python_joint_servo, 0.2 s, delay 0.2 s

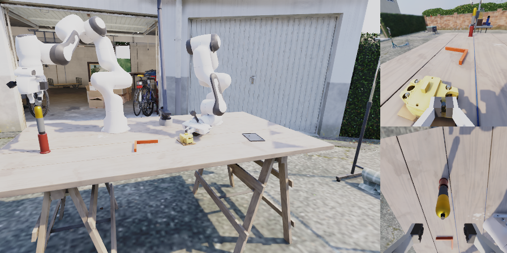R joints 18 -28 -66 140 -31 56 -108, 351 -710 271, 1 -1 -100, -99 16 -1, 60. L joints 54 31 -20 155 147 88 3, 373 45 54, 36 -91 -20, -93 -36 -4, 6. Camera 1570 -379 448, -90 33 -28, 34 94 2
right.servo_j([0.305, -0.490, -1.145, 2.442, -0.542, 0.984, -1.878])
right.gripper.move(0.060)
left.servo_j([0.947, 0.537, -0.345, 2.712, 2.573, 1.527, 0.061])
left.gripper.move(0.006)

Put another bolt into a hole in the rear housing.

left.servo_j([0.948, 0.538, -0.343, 2.711, 2.576, 1.527, 0.060])
left.gripper.move(0.021)
